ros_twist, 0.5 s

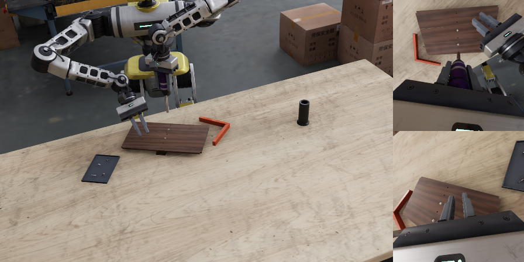R 440 -60 67, 66 34 -68, 28 -94 -20, 19. L 364 39 209, 0 0 -100, -54 -84 0, 33. Base. Camera 1942 86 1139, -81 3 -59, 9 99 -7

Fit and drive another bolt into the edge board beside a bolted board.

right_twist: {linear: {x: 0.151, y: -0.186, z: -0.009}, angular: {x: 0.36, y: 0.93, z: -1.55}}
right_gripper: {position: 0.015}
left_twist: {linear: {x: -0.016, y: 0.005, z: 0.002}, angular: {x: 0.00, y: 0.00, z: 0.00}}
left_gripper: {position: 0.015}
cmd_vel: {linear: {x: 0.000, y: 0.000}, angular: {z: 0.000}}
